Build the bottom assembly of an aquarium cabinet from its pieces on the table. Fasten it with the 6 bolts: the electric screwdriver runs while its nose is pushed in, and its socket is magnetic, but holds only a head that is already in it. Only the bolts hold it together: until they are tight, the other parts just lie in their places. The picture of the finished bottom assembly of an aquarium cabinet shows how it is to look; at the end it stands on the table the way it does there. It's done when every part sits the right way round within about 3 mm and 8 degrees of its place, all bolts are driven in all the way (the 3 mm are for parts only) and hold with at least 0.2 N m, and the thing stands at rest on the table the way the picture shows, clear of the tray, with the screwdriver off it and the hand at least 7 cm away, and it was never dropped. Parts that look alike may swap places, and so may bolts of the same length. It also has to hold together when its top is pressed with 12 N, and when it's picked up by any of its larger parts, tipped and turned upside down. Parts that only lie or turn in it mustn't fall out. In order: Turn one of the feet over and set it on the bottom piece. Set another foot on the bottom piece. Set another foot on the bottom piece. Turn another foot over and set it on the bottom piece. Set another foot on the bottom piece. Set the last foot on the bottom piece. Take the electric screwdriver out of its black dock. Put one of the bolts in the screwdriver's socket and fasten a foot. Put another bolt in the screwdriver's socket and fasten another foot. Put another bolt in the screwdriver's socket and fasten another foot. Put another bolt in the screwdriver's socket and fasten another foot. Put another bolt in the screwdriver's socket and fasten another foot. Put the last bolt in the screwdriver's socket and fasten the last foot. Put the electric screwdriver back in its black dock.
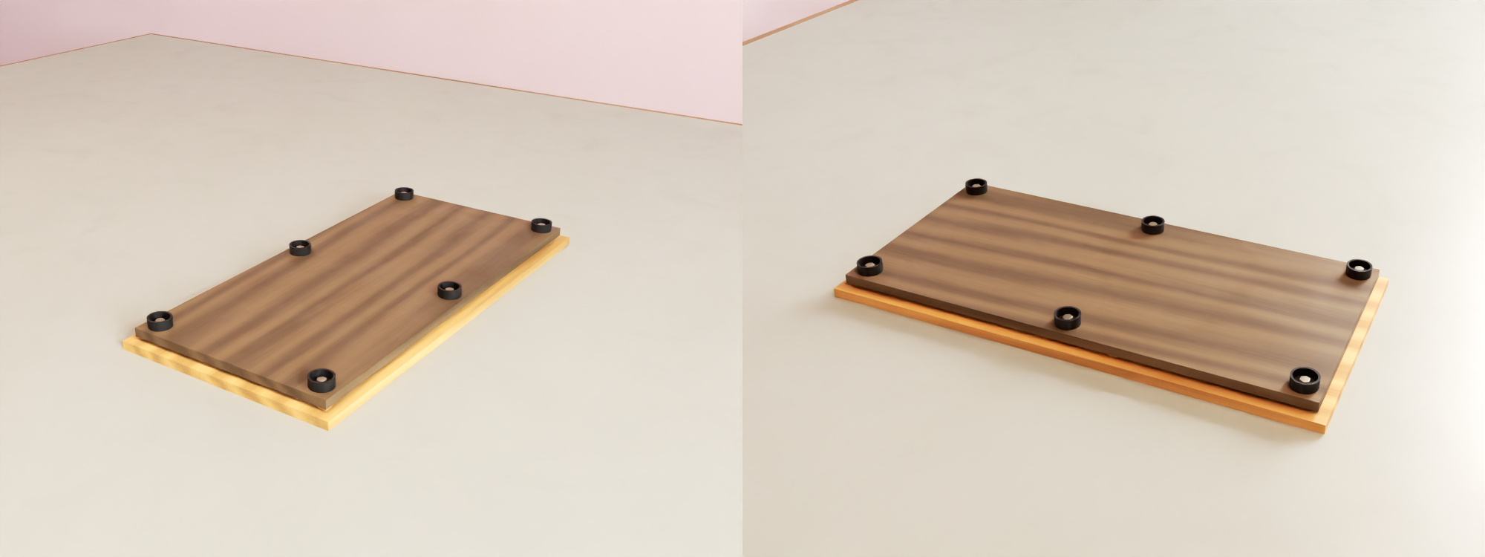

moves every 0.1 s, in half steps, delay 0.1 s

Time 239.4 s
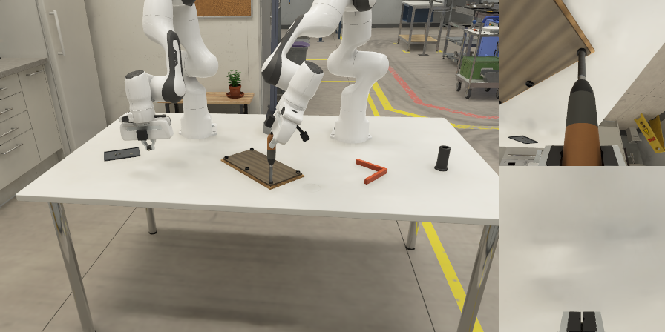C525 R401650610508600495599491486002e421511681 L514630570452588498505500400030e586518650

R545498492496462501500
R546498494496462499500
R548498495496462499500
R546500497496464501500
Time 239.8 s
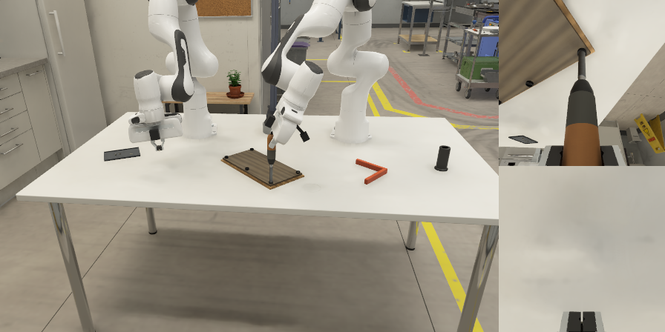C525 R411650608510599495599491515002e423511681 L514630570452588498505500400030e586518650

R545498500496462501500
R545498502496462499500
R545496504494464499500
R544498508494464501500
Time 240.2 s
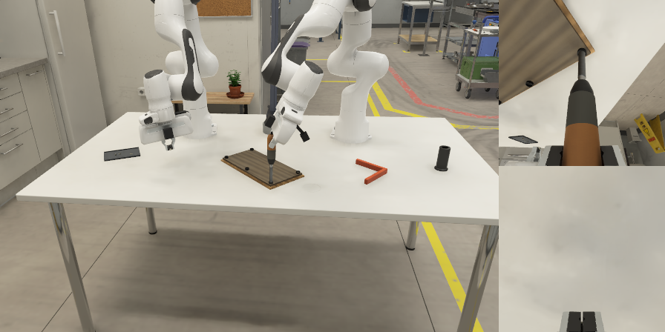C525 R421649608511599494590492542002e426510681 L514630570452588498505500400030e586518650

R545498510494462501500
R545498512496462501500
R547498512496464501500
R551498513496464501500
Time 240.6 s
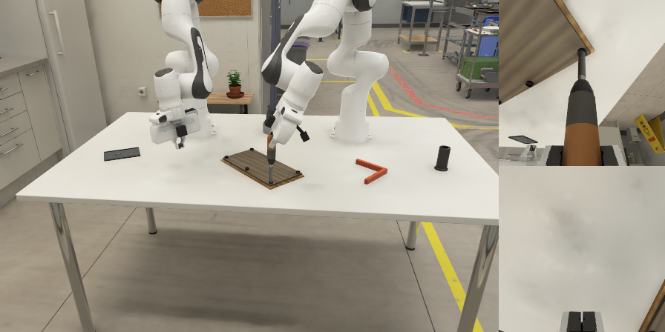C525 R430649611512599494575495566002e429510683 L514630570452588498505500400030e586518650

R565500512494462499500
R581504511494462499500
R597508506496468501500
R604510501498476500500
